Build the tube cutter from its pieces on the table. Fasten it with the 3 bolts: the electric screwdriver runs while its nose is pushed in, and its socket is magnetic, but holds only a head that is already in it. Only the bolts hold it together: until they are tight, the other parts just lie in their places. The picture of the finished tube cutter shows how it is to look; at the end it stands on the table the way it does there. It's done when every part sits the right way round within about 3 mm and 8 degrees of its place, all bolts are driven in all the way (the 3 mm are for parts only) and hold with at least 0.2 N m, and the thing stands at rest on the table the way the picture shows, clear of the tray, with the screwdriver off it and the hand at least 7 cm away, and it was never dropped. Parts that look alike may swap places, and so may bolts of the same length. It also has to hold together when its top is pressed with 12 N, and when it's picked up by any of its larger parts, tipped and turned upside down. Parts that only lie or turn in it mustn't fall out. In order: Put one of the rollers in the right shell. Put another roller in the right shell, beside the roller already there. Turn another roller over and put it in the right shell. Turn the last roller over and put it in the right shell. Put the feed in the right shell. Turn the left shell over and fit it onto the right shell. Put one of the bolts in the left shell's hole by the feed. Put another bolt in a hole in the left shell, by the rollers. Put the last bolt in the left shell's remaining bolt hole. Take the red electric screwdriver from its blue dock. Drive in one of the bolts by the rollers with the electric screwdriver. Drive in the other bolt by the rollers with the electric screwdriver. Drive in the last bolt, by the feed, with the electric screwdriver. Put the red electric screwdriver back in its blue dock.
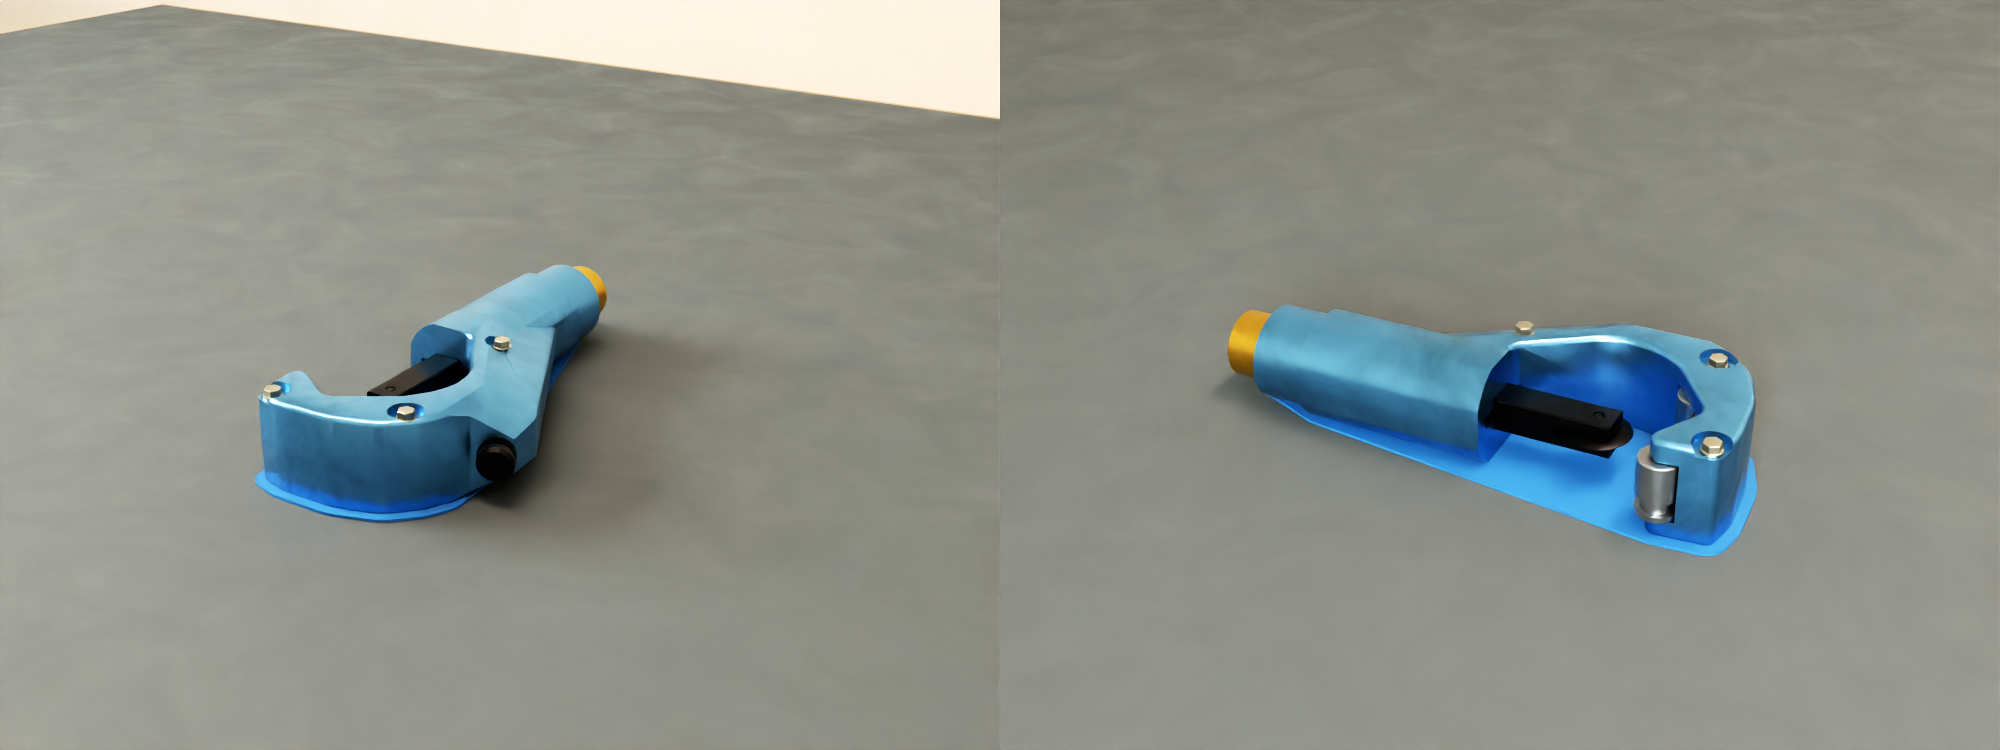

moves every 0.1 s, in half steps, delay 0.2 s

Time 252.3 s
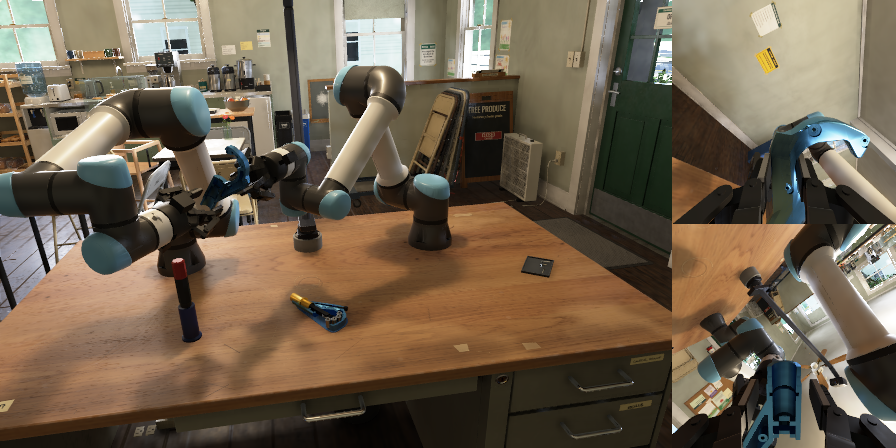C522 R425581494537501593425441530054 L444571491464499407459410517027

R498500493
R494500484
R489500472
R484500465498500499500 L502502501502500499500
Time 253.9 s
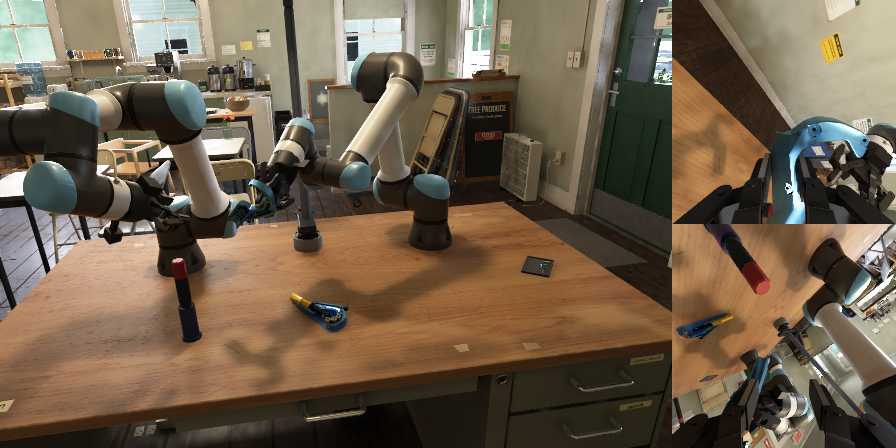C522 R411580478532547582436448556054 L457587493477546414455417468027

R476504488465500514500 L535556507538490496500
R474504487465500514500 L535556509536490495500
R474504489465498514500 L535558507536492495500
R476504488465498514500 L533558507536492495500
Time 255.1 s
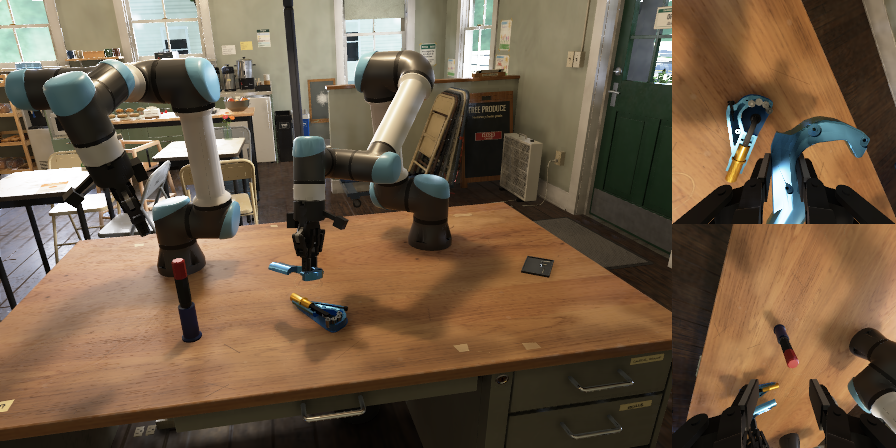C522 R395584469510596526446483583054 L480628498497597475463475411026

R484510492475500510500 L522566504521494497500
R489508495482498506500 L512550503513496497500
R495504497491498504500 L506538502
R499502498495500503500 L502522501
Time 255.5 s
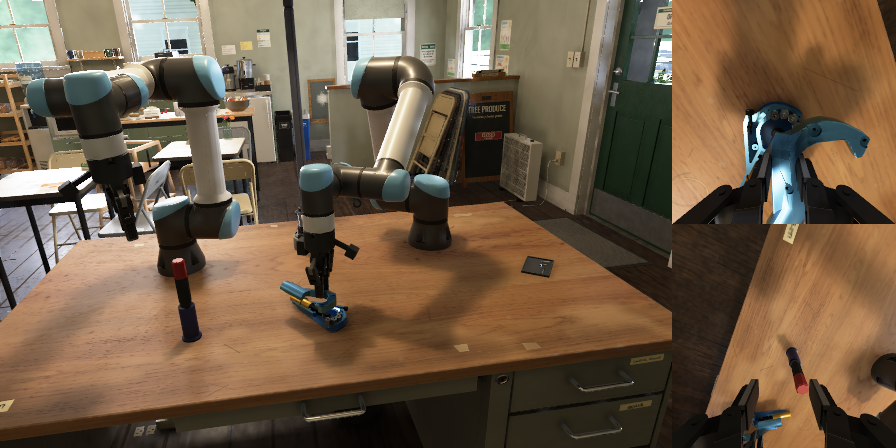C522 R390586466502600504447497585054 L486645499500600497468497405026

L500512500
hold
hold
hold
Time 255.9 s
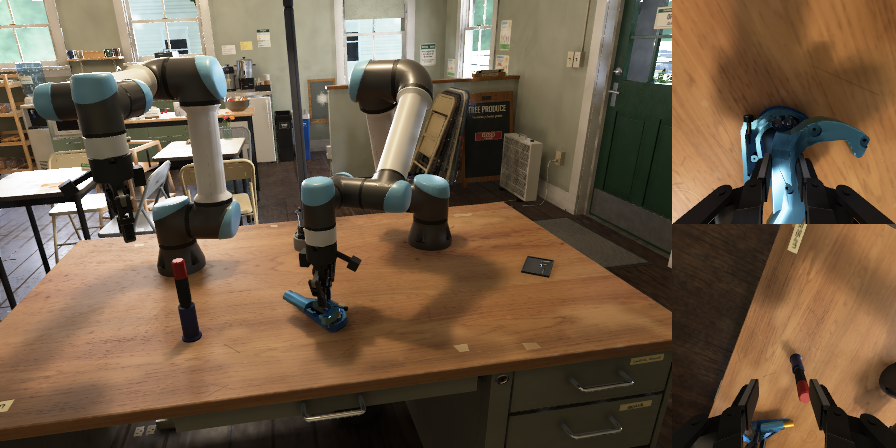C522 R390587466500600500447501585054 L486650499500600499468500405026

L500500500
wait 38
L501500504
L503500511
L509502521
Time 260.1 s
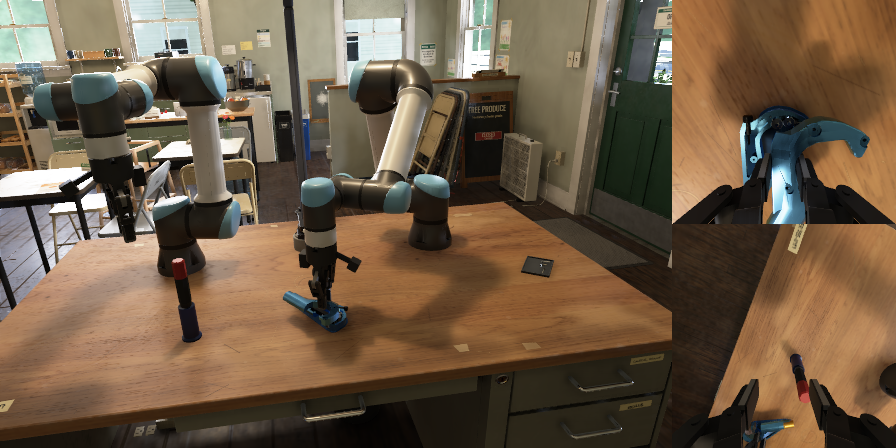C522 R390587466500600499447501585054 L486651499500600499468500405026

L513504530500502500500
L516504535
L516506535
L510510525498500501500
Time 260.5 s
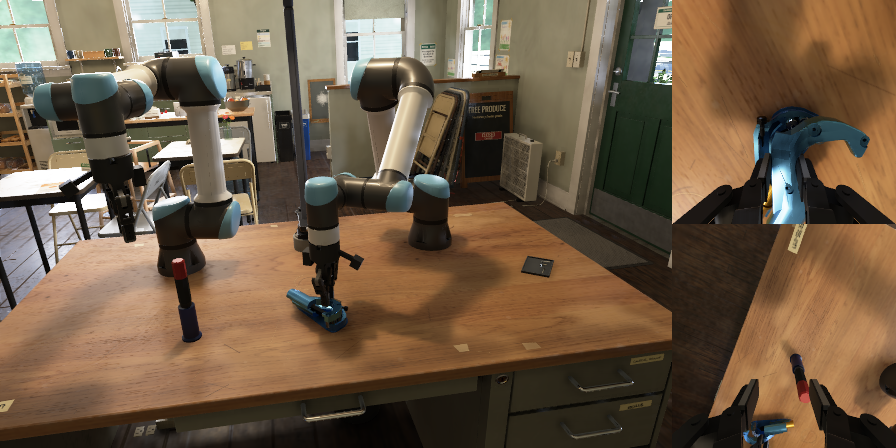C522 R390587466500600499447501585054 L489652504500600499467499405026

L505510514
L502510507
L501510502
hold
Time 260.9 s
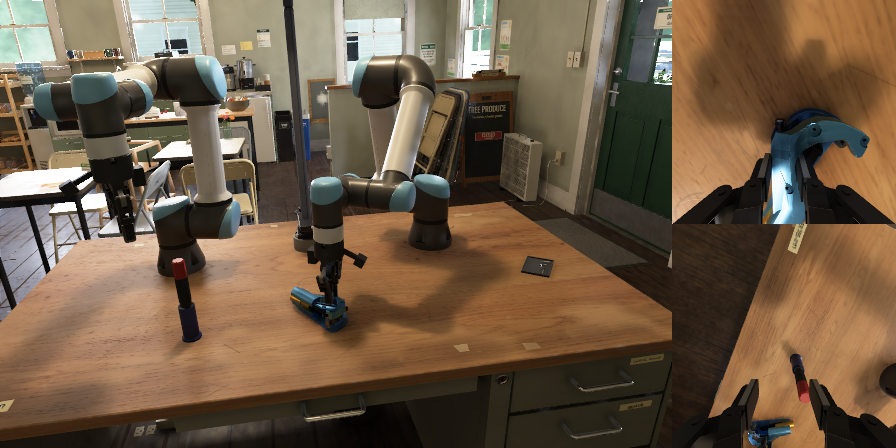C522 R390587466500600499447501585054 L491654509500600498467498405026

L500502500
L500500500
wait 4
L500500500
L500502500
L500504500
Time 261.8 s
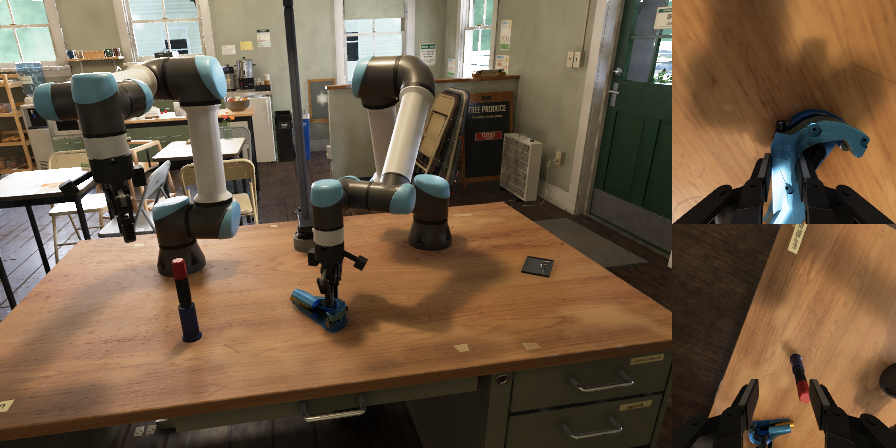C522 R390587466500600499447501585054 L491655509500600498467498405026

L500504500
L502504501
L502504501
L501502498
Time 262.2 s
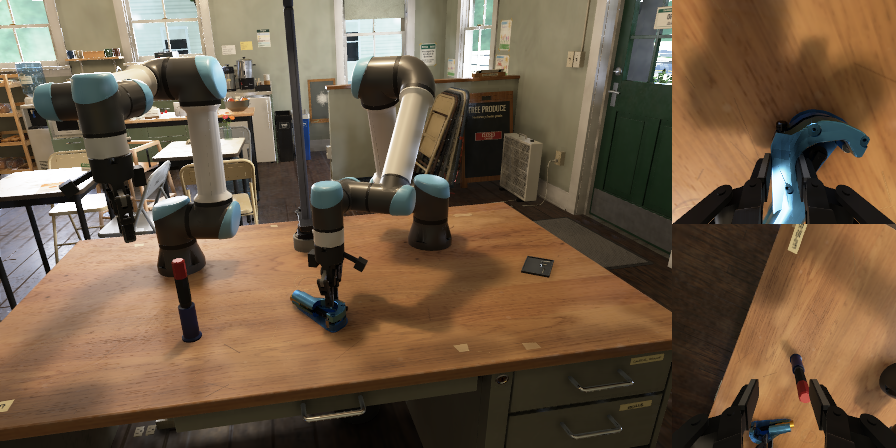C522 R390587466500600499447501585054 L491656509500600498467498405026

L501502498
L499504498501500498500
hold
L498504499
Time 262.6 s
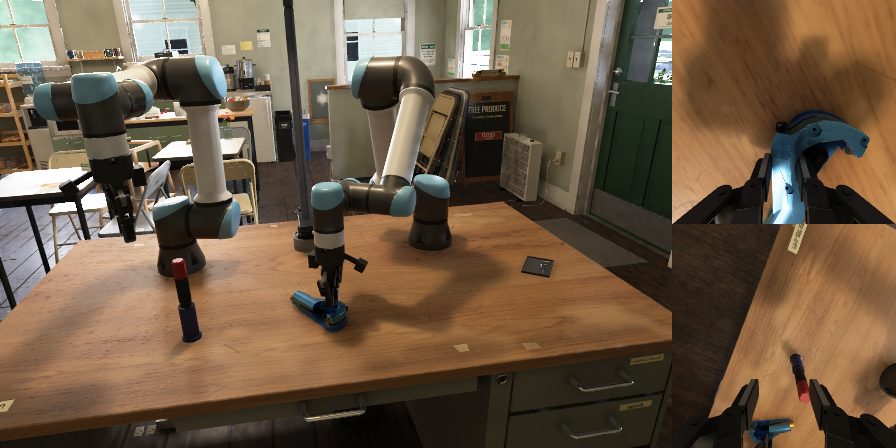C522 R390587466500600499447501585054 L491657509500600499467499406026

hold
hold
L499500502
L499502502
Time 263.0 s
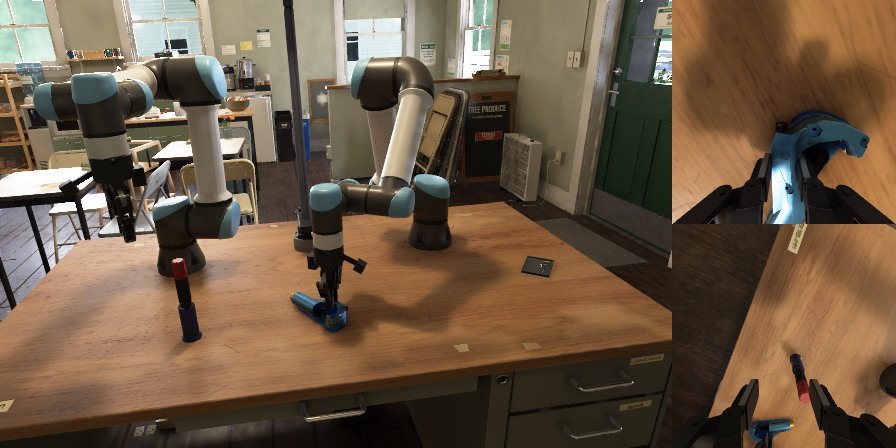C522 R390587466500600499447501585054 L491658509501600499467499406026

L502502501
L502504501
L502504501
L502504499
L501504498
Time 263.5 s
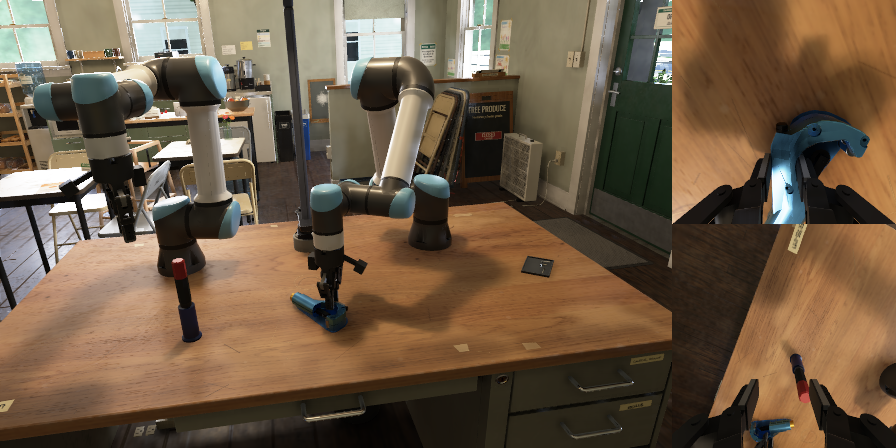C522 R390587466500600499447501585054 L491658509500600499467499406026

L501506498
L501504498
L499504498
L498504499
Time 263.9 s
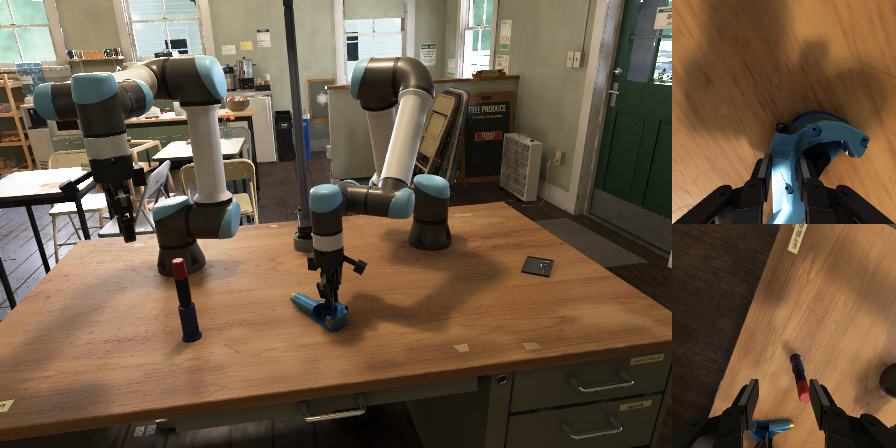C522 R390587466500600499447501585054 L491658509501600499467499405026

hold
L500504500
hold
hold
hold
hold
hold
hold
hold
hold
hold
hold
L500506500
L500508500
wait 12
L500508500499500502514
L500508500499500502509
hold
hold
hold
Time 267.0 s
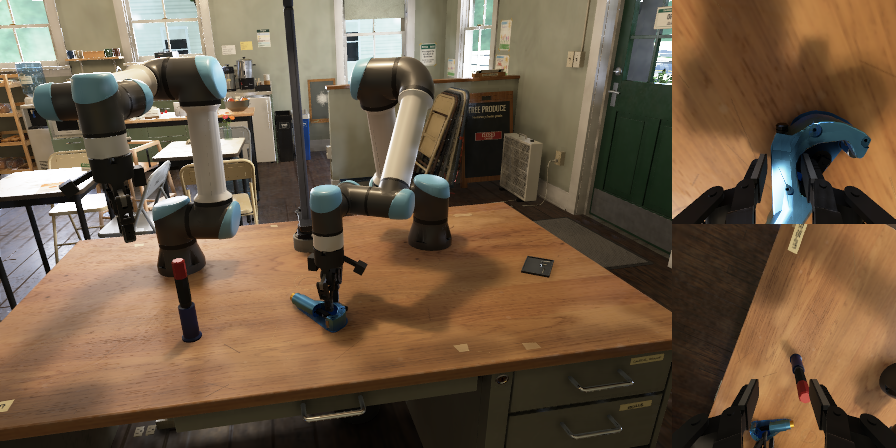C522 R390587466500600499447501585054 L491659509501600499467499405041

hold
hold
L499496498
L498488499
L498476499
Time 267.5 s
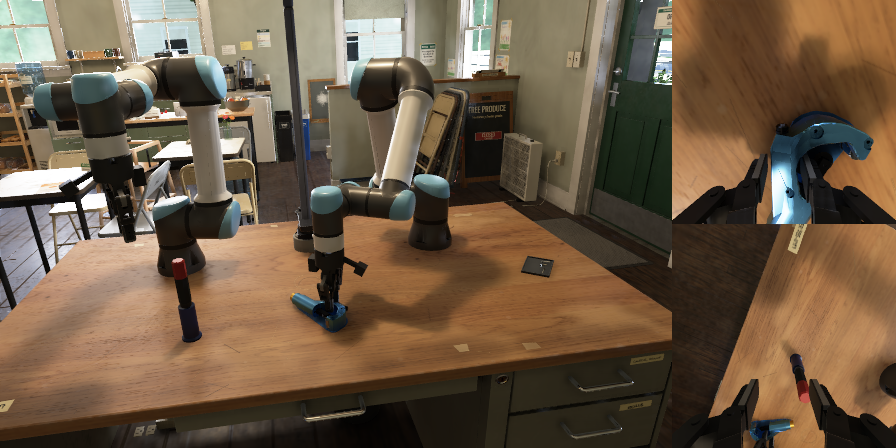C522 R390587466500600499447501585054 L491659509500600499467499405036

L500464500
L500458500
L501460498
L500472500
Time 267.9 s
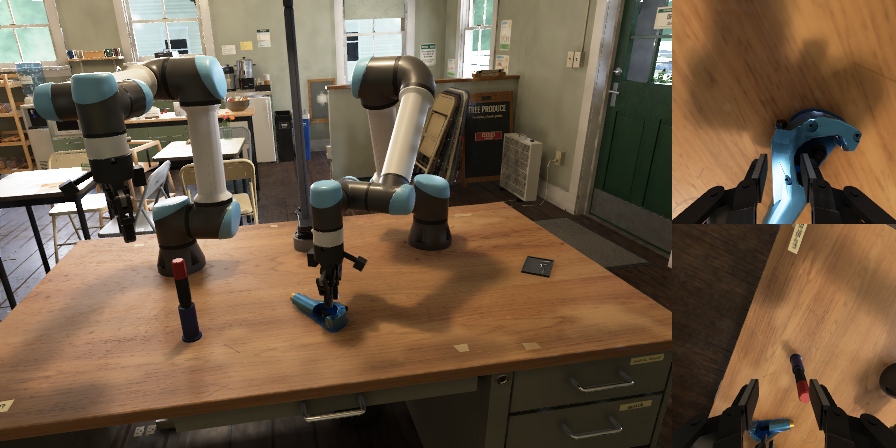C522 R390587466500600500447501585054 L490655509500600498467499406036

L500486500
L500496500
hold
hold
